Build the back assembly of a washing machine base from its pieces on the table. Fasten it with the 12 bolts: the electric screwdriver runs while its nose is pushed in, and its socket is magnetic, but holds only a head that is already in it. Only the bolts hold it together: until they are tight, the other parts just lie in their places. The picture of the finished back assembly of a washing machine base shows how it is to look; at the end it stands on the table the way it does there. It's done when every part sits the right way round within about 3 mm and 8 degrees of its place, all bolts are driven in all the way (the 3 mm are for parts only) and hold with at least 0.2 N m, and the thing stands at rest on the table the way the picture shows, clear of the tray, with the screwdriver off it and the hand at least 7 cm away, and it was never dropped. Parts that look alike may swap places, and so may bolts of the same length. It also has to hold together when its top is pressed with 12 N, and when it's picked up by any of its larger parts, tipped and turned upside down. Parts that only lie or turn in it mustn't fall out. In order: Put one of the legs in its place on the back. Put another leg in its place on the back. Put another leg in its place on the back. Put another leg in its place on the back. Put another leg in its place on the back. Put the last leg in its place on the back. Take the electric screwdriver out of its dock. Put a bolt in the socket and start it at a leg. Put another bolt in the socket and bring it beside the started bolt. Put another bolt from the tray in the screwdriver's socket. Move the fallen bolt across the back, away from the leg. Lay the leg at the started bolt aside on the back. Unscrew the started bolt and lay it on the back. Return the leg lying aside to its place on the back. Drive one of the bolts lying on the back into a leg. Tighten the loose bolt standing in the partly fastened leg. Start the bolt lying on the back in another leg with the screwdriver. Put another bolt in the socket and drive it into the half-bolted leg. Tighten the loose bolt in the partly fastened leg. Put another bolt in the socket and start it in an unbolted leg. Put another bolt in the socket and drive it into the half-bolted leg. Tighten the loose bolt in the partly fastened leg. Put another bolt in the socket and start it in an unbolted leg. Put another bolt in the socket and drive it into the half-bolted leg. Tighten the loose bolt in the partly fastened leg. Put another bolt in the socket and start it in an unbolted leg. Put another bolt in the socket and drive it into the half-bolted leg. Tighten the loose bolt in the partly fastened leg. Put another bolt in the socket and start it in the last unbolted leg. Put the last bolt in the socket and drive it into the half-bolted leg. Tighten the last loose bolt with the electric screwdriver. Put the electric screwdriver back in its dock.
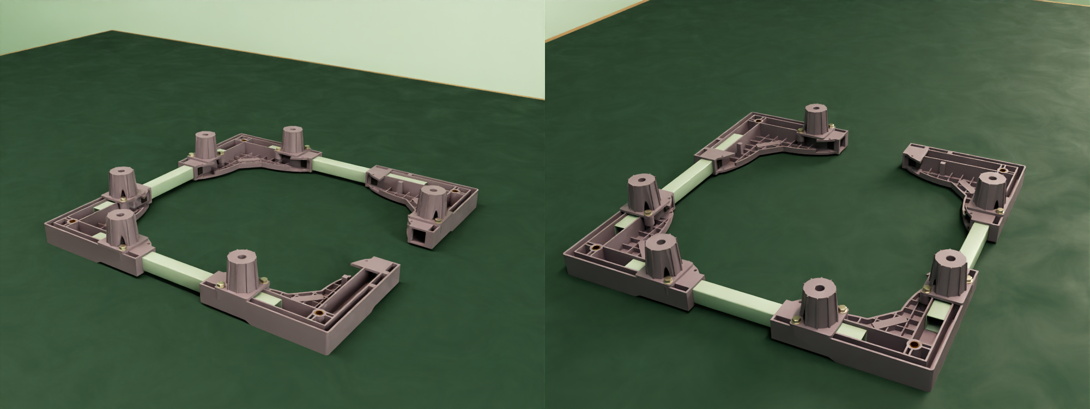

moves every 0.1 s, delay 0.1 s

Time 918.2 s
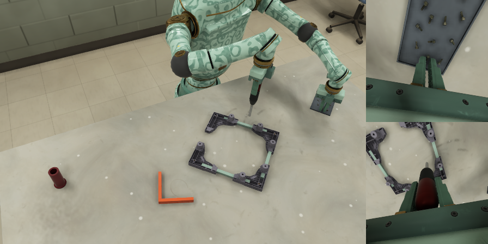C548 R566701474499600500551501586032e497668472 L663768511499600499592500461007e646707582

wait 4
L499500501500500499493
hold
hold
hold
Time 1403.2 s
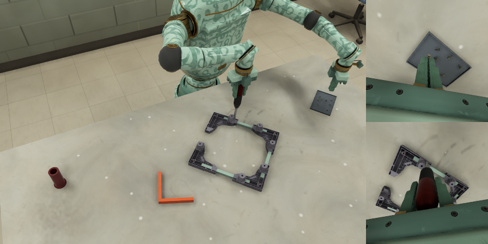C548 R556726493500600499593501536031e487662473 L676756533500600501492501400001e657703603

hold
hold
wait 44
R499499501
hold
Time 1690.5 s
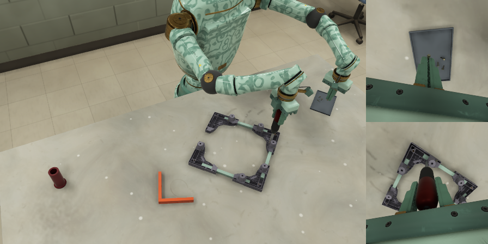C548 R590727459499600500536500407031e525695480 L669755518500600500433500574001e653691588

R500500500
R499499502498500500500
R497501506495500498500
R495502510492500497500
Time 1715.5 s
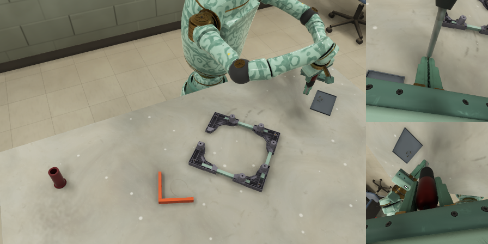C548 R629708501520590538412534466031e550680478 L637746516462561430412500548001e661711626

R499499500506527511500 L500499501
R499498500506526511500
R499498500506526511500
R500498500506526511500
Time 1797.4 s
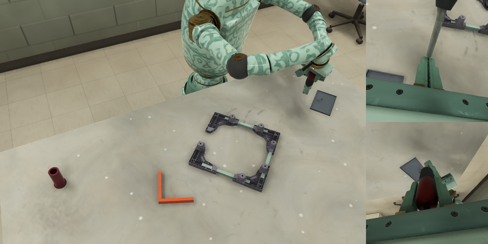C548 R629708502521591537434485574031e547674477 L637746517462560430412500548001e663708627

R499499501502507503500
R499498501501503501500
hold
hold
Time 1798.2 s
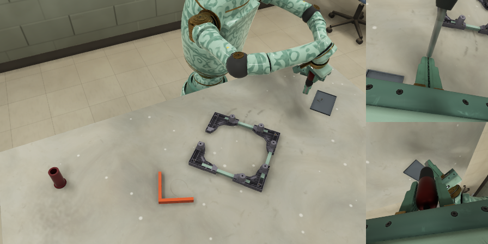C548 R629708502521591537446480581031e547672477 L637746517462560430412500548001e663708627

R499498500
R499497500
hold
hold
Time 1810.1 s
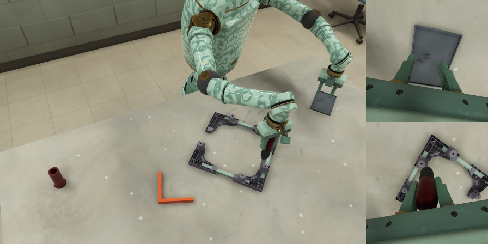C548 R573724425500600500407500464031e521688471 L668760529499600500586501448046e654700600

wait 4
R500498500
R500497499
R500497499
R500498499
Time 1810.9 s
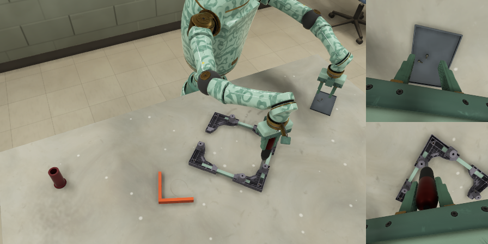C548 R573724425500600501407500464031e521688471 L668760529499600500586501448046e654700600

R500499498
hold
R500498499
R500497499
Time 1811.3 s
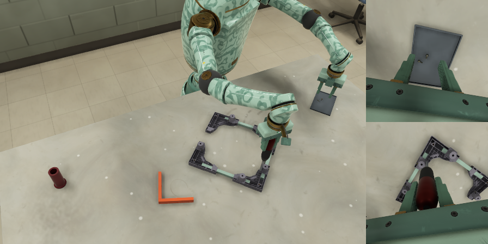C548 R573724424500600501407501464031e522688471 L668760529499600500586501448046e654700600

hold
hold
hold
hold
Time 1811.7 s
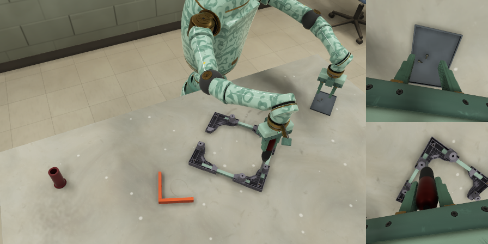C548 R574724423500600500407500464031e523687471 L668760529499600500586501448046e654700600

hold
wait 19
R500499501
hold
R500499502
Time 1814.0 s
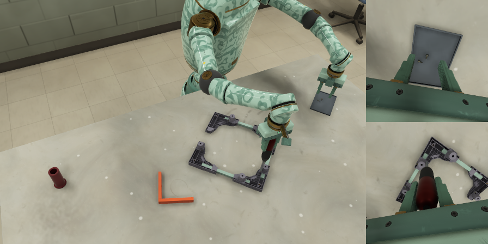C548 R574724423500600500407500464031e523688471 L668760529499600500586501448046e654700600

R499499502
R498499501
R499499500
hold
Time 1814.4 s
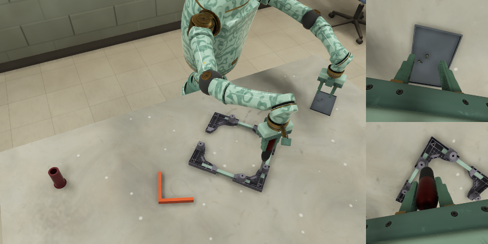C548 R573724424500600500407501464031e522688471 L668760529499600500586501448046e654700600

R500499500
hold
R500499501
hold
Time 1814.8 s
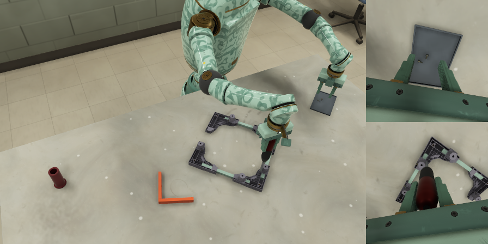C548 R574725423500600500407501464031e522688471 L668760529499600500586501448046e654700600

R499499501
R499499501
R500500501
hold
R501499500
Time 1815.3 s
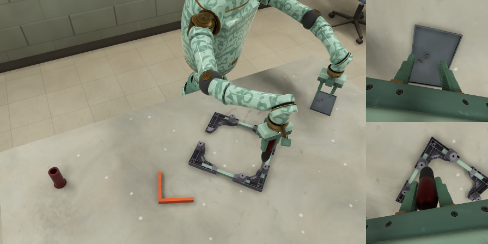C548 R574725424500600500407500464031e522688471 L668760529499600500586501448046e654700600

hold
R500499501
hold
R498499501
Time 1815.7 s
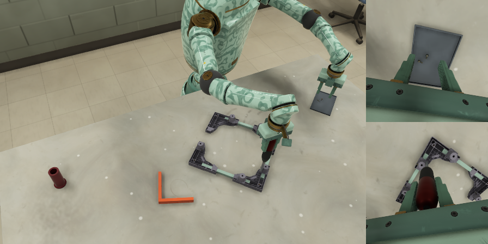C548 R574725423500600500407500464031e523688471 L668760529499600500586501448046e654700600

hold
R499499500
hold
R500498500
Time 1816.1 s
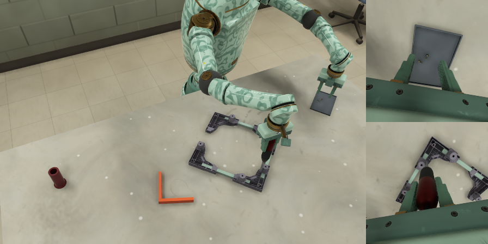C548 R574725423501600500407501464031e522688471 L668760529499600500586501448046e654700601

R500499500
R500499501
hold
hold
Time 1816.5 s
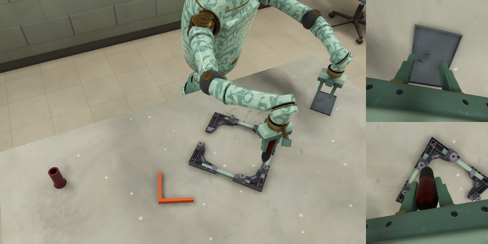C548 R574725423500600500407500464031e523688471 L668760529499600500586501448046e654700600

hold
hold
hold
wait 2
Re503503501
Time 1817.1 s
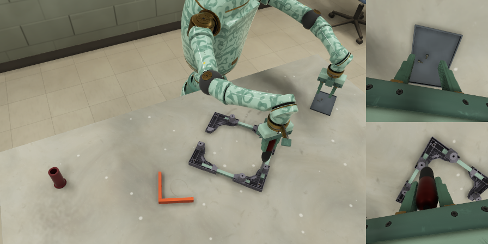C548 R574725423500600500407500464031e523688471 L668760529499600500586501448046e654700600

hold
hold
hold
hold
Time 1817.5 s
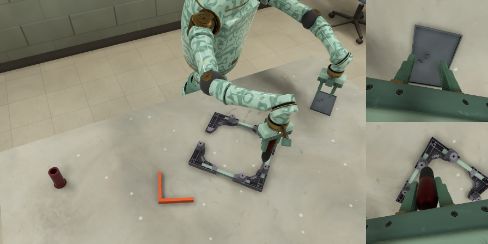C548 R574725423500600500407500464031e523689471 L668760529499600500586501448046e654700600

hold
hold
hold
hold
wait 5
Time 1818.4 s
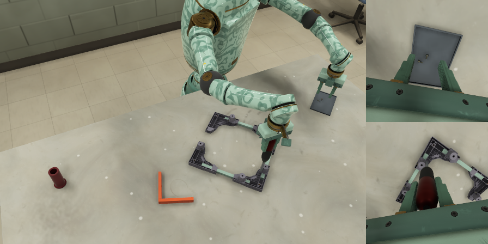C548 R574725423500600500407500464031e523689471 L668760529499600500586501448046e654700600

hold
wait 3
R500498501
hold
hold
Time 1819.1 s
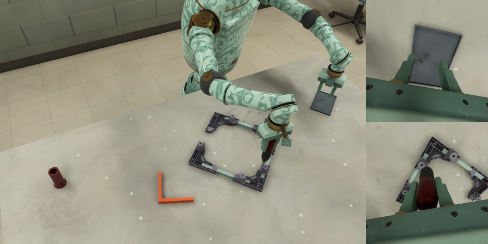C548 R574725424500600500407500464031e523689471 L668760529499600500586501448046e654700600

R499498501
R498498501
R498498500
R499499499
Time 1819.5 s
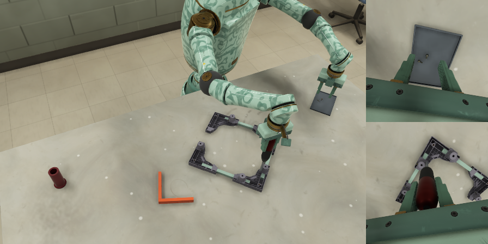C548 R573725424500600500407501464031e523689471 L668760529499600500586501448046e654700600

R501499500
hold
hold
hold
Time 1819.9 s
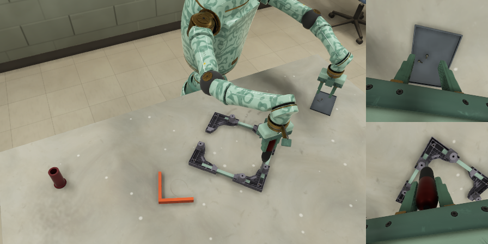C548 R574725423500600500407500464031e523689471 L668760529499600500586501448046e654700600

R499499502
hold
R499499501
hold
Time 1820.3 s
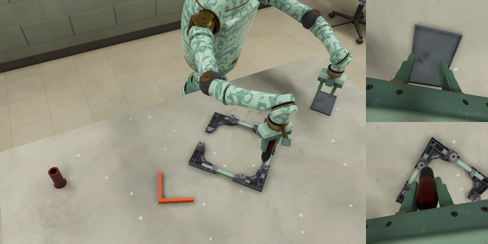C548 R574725423501600500407500464031e523689471 L668760529499600500586501448046e654700600

hold
hold
hold
hold
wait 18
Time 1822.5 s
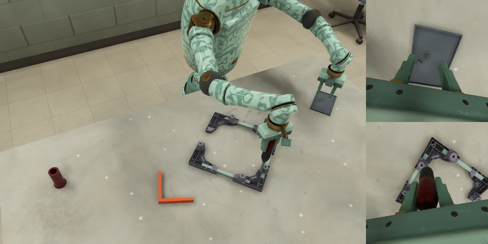C548 R574725423501600500407501464031e523689471 L668760529499600500586501448046e654700600

hold
hold
hold
hold
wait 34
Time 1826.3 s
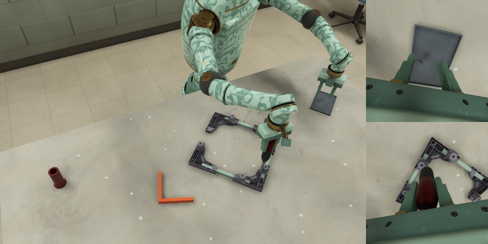C548 R574725423501600500407501464031e523689471 L668760529499600500586501448046e654700600

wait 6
L500499501500500500463
R499500501 L500501501
R499501501 L500503500
R499502501 L499506500500501500500
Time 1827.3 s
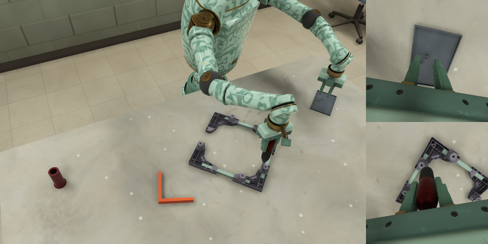C548 R574725423501600500407501464031e523689471 L668760529499600500586501448010e654700600

R499504501 L500507500500502500500
L500508500
R500503500 L500509501500501500500
L499508501
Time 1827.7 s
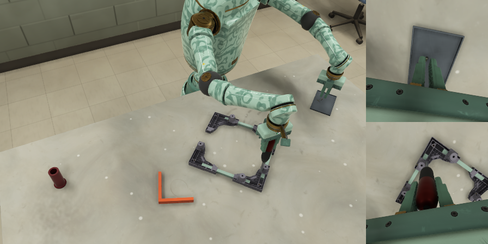C548 R573726424501600499407501464031e522690471 L668763529499600500585501447009e653702600

R499503500 L500507500
L500505499
L500504500
L500503500
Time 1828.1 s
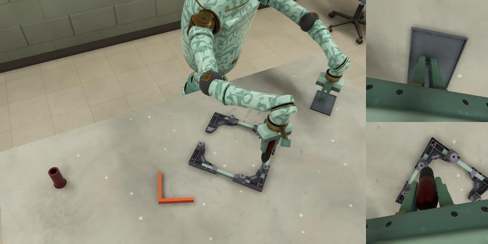C548 R574726423501600500407501464031e523690471 L668767529499600501584501446009e652703600

R499503501 L500503500
hold
hold
R500503500 L500500500500500500491
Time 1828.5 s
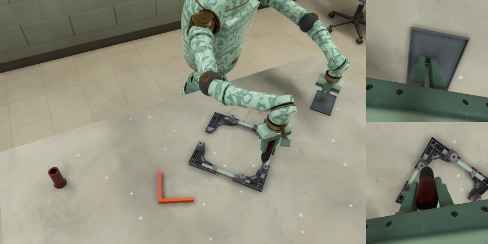C548 R573726423501600500407501464031e522690471 L668768529499600500584501446009e652704599

hold
hold
hold
hold
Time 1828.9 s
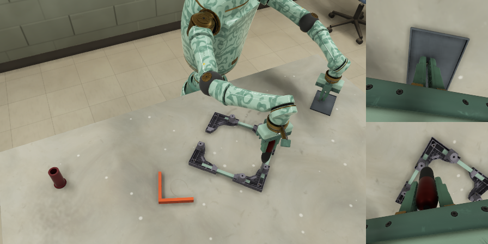C548 R574726423501600500407501464031e523690471 L668768529499600500584501446006e652704599

hold
hold
hold
R500503501
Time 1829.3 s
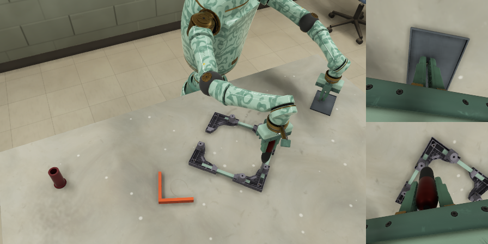C548 R574726423501600500407501464031e523690471 L668768529499600500584501446006e652704599

hold
hold
L500498501
L500495501
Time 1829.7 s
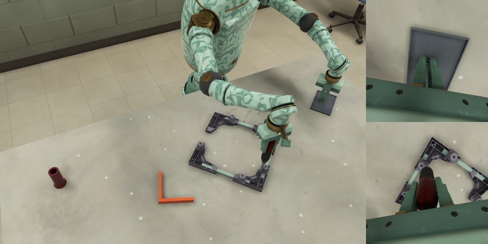C548 R574726423500600500407500464031e523690471 L668768529499600500584501446006e652704599

L501491500
R499503501 L503489500
L506492500
L509498500
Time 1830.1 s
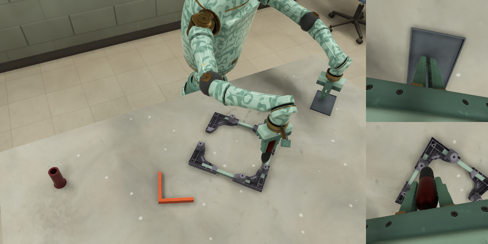C548 R574727423501600500407500464031e523690471 L669765529499600500584501446006e653703600

L508504500
L504508500
L501508501
R500503500 L500505500
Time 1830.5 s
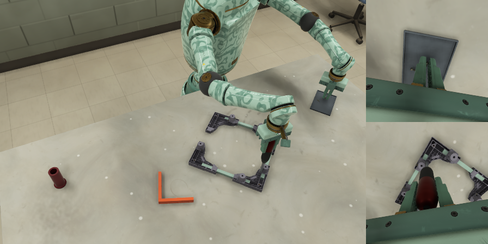C548 R574727423501600500407500464031e522690471 L672766529499600501584501446006e652703599

L500503500
L499501500500500500514
R499503501 L499500501500500500504
L500499500
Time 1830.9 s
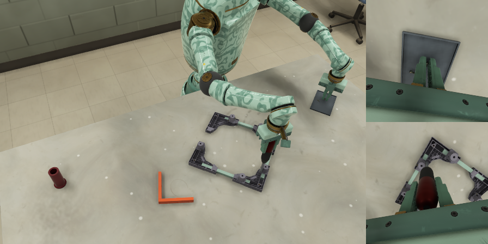C548 R574727423500600500407500464031e523690471 L672768529499600501584501446012e651704598

hold
hold
hold
hold
L500498500
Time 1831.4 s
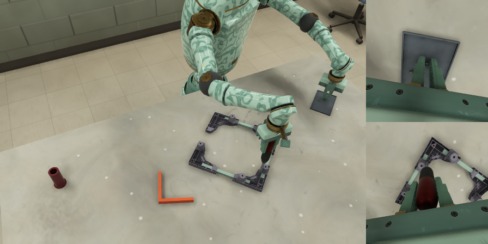C548 R574727423501600500407501464031e523690471 L672768529499600500584501446010e651703598

L500496500500500500506
L499493499500499500500
L498489498500497500516
L497487496500495500500
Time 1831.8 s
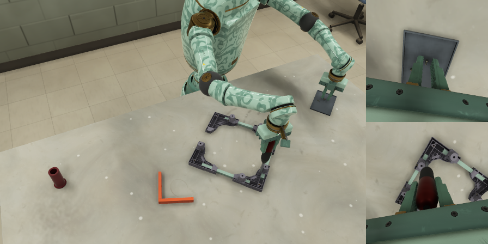C548 R574727423501600500407501464031e523690471 L672765529499600500585501447030e652703599

L496487495500494500514e503491498
L496489495500493500500
L497492495500493500500
L498495496500495500500
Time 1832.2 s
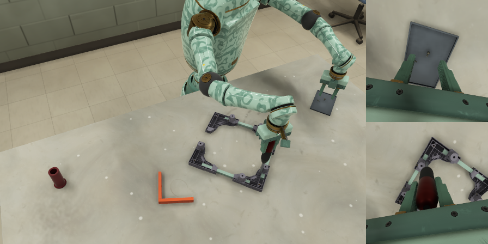C548 R574727423501600500407500464031e522690471 L671760527499600500590501456046e653700598

L499498498
hold
hold
hold
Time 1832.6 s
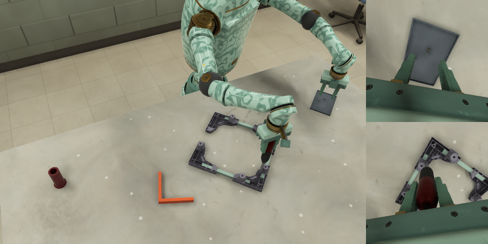C548 R574727423501600500407501464031e522690471 L670760526499600500591501459046e652699596

hold
hold
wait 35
L500500500500501500463
L499503500500503500500
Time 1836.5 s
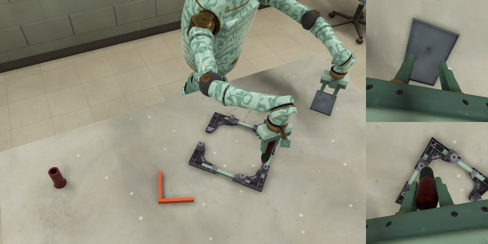C548 R574727423501600500407501464031e522690471 L670760526499600500591501459046e652699596

L499506500500505500500
L500507501500506500500
L500508501500506500500
L499509501500505500500
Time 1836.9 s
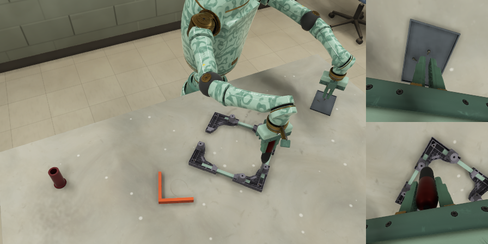C548 R574727423501600500407501464031e522690471 L670762526499600500588501453008e651700596

L499509500
L500507500500501500500
L500506500
L499505500
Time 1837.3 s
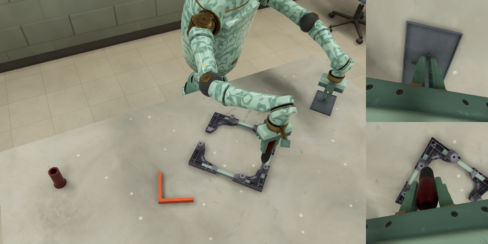C548 R574727423501600500407501464031e522690471 L670766526499600500586501448008e650702596

L499504500
L500503500
L500502500
hold
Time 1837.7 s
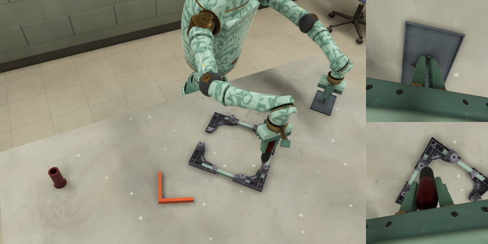C548 R574727423501600500407501464031e522690471 L670768526499600500586501448008e650703596

hold
L499500500500500500492
hold
hold
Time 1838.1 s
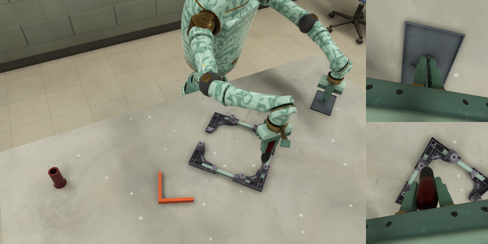C548 R574727423501600500407501464031e522690471 L670768526499600500586501448002e650703596

hold
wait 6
L500499500
L501495500
L501489500
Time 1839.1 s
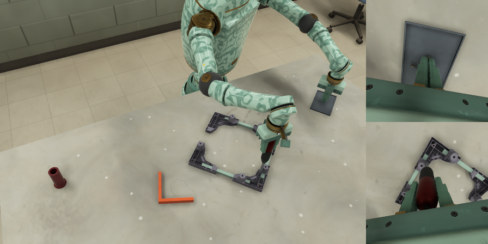C548 R574727423501600500407501464031e522690471 L670768526499600500586501448001e650703596

L500483501
L500480500
L500479500500500500500
L499482500
